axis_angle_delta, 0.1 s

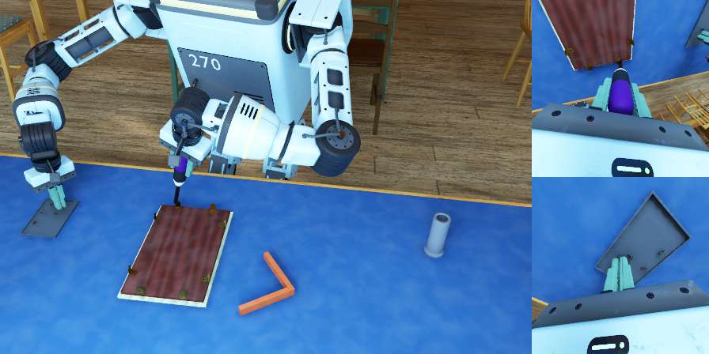R 471 -313 30, 1 0 -100, 94 -35 0, 2. L 377 29 188, -20 -34 -92, 3 -94 34, 32. Base. Camera 1200 628 878, -74 -34 -59, -42 91 0

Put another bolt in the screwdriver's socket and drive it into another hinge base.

right position: 0.0 0.0 0.0; rotation: 0.95 -0.22 0.23 0.1; gripper: 0.0
left position: 0.0 0.0 0.1; rotation: -0.73 0.64 -0.23 0.1; gripper: 0.0
